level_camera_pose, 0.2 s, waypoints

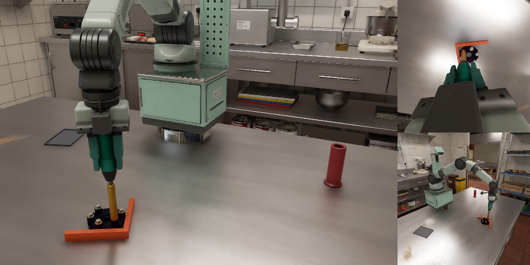R -181 311 635, 0 100 1, -99 0 -15, 33. Camera 480, 0 36 93, 100 0 0
R455578409500600501401500485033

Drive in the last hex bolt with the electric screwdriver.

R455578409500600501401500485000
